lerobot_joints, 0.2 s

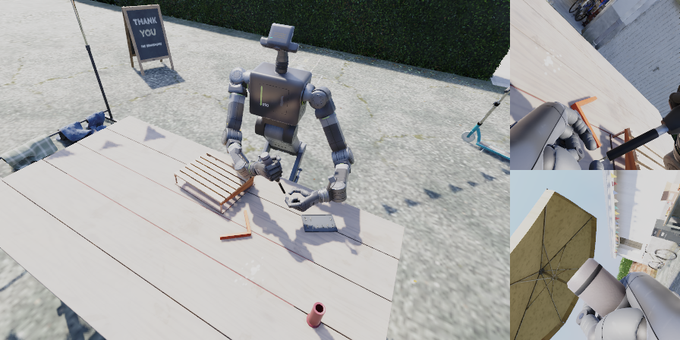R joints 43 -10 -40 64 146 -38 -13, 490 219 313, -42 75 51, 91 39 15, 0, tips 36 63 103, 20 35 72, 5 35 74, -9 29 69, -21 28 68. L joints 13 36 2 87 106 -64 23, 483 250 125, -7 -99 -12, -97 4 23, 5, tips 17 -33 106, 18 -62 108, 6 -44 74, -10 -41 66, -21 -39 59. Torso joints 271. Base. Camera 1292 431 948, -70 -29 -65, -42 90 5
{"right_j1.pos": 42.9, "right_j2.pos": -9.5, "right_j3.pos": -40.5, "right_j4.pos": 63.9, "right_j5.pos": 146.3, "right_j6.pos": -37.9, "right_j7.pos": -12.6, "right_grip.pos": 0, "right_thumb_x.pos": 36.2, "right_thumb_y.pos": 63.2, "right_thumb_z.pos": 103.2, "right_index_x.pos": 19.6, "right_index_y.pos": 34.7, "right_index_z.pos": 72.4, "right_middle_x.pos": 5.4, "right_middle_y.pos": 35.2, "right_middle_z.pos": 73.5, "right_ring_x.pos": -8.9, "right_ring_y.pos": 28.7, "right_ring_z.pos": 68.9, "right_little_x.pos": -20.8, "right_little_y.pos": 27.6, "right_little_z.pos": 67.8, "left_j1.pos": 12.8, "left_j2.pos": 36.3, "left_j3.pos": 2.0, "left_j4.pos": 87.0, "left_j5.pos": 106.0, "left_j6.pos": -63.8, "left_j7.pos": 22.6, "left_grip.pos": 5, "left_thumb_x.pos": 17.3, "left_thumb_y.pos": -33.2, "left_thumb_z.pos": 105.9, "left_index_x.pos": 18.0, "left_index_y.pos": -61.8, "left_index_z.pos": 108.3, "left_middle_x.pos": 6.5, "left_middle_y.pos": -43.8, "left_middle_z.pos": 73.8, "left_ring_x.pos": -10.0, "left_ring_y.pos": -40.6, "left_ring_z.pos": 65.6, "left_little_x.pos": -21.1, "left_little_y.pos": -38.8, "left_little_z.pos": 59.2, "t1.pos": 271.1, "forward.pos": 0.0, "left.pos": 0.0, "turn_left.pos": 0.0}

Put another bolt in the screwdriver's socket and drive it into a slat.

{"right_j1.pos": 44.5, "right_j2.pos": -6.4, "right_j3.pos": -42.9, "right_j4.pos": 65.4, "right_j5.pos": 148.4, "right_j6.pos": -37.8, "right_j7.pos": -12.0, "right_grip.pos": 0, "right_thumb_x.pos": 33.8, "right_thumb_y.pos": 73.9, "right_thumb_z.pos": 96.7, "right_index_x.pos": 21.3, "right_index_y.pos": 44.7, "right_index_z.pos": 55.4, "right_middle_x.pos": 5.7, "right_middle_y.pos": 40.2, "right_middle_z.pos": 50.5, "right_ring_x.pos": -10.2, "right_ring_y.pos": 41.7, "right_ring_z.pos": 49.9, "right_little_x.pos": -21.9, "right_little_y.pos": 39.2, "right_little_z.pos": 48.2, "left_j1.pos": 14.8, "left_j2.pos": 37.8, "left_j3.pos": -0.3, "left_j4.pos": 87.8, "left_j5.pos": 103.0, "left_j6.pos": -63.2, "left_j7.pos": 25.5, "left_grip.pos": 4, "left_thumb_x.pos": 17.3, "left_thumb_y.pos": -33.3, "left_thumb_z.pos": 105.9, "left_index_x.pos": 17.7, "left_index_y.pos": -61.8, "left_index_z.pos": 108.2, "left_middle_x.pos": 6.5, "left_middle_y.pos": -43.8, "left_middle_z.pos": 73.2, "left_ring_x.pos": -10.1, "left_ring_y.pos": -40.7, "left_ring_z.pos": 65.8, "left_little_x.pos": -21.2, "left_little_y.pos": -38.9, "left_little_z.pos": 58.9, "t1.pos": 270.8, "forward.pos": -0.1, "left.pos": 0.0, "turn_left.pos": 0.0}
